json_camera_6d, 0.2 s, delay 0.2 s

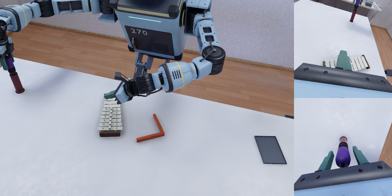R -697 -172 1375, -6 74 67, 7 -67 74, 60. L -172 -8 1186, -80 23 56, 32 -63 71, 0. Base. Camera 965, 0 -75 -67
{"right": {"position": [-0.697, -0.172, 1.375], "rotation": [-0.996, -0.087, 0.013, 0.068, -0.665, 0.743], "gripper": 0.060}, "left": {"position": [-0.172, -0.008, 1.186], "rotation": [-0.515, -0.742, -0.429, 0.320, -0.631, 0.707], "gripper": 0.000}, "base": [0.000, 0.000, 0.000]}

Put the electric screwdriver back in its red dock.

{"right": {"position": [-0.697, -0.216, 1.335], "rotation": [-0.996, -0.087, 0.013, 0.068, -0.666, 0.743], "gripper": 0.060}, "left": {"position": [-0.172, -0.008, 1.186], "rotation": [-0.515, -0.743, -0.429, 0.320, -0.630, 0.708], "gripper": 0.000}, "base": [0.000, 0.000, 0.000]}
